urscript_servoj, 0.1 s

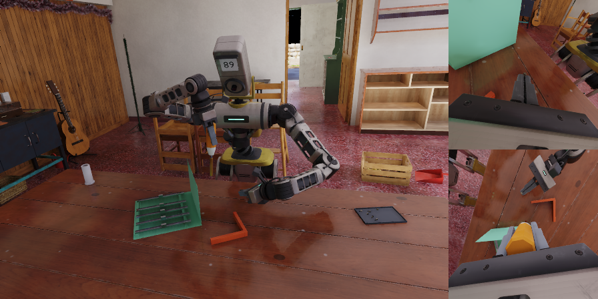R joints 112 18 -79 81 -63 102 122, 422 -18 1068, -7 17 -98, 79 61 5, 33. L joints 46 38 -50 87 -58 88 -83, 383 79 835, -46 -79 -40, -87 50 0, 2. Torso joints 306. Base. Camera 1347 304 1417, -89 -27 -37, -26 96 -6
servoj([1.9499, 0.3174, -1.3863, 1.4100, -1.1067, 1.7818, 2.1337]) # right
rq_move(180) # right
servoj([0.8003, 0.6703, -0.8738, 1.5210, -1.0067, 1.5326, -1.4403]) # left
rq_move(251) # left
set_torso([0.306])
set_base([0.000, 0.000, 0.0000])

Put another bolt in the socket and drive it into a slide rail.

servoj([1.8995, 0.2989, -1.3749, 1.5079, -1.0751, 1.7272, 2.1673]) # right
rq_move(203) # right
servoj([0.7829, 0.5670, -0.8773, 1.4594, -0.9749, 1.5056, -1.4549]) # left
rq_move(255) # left
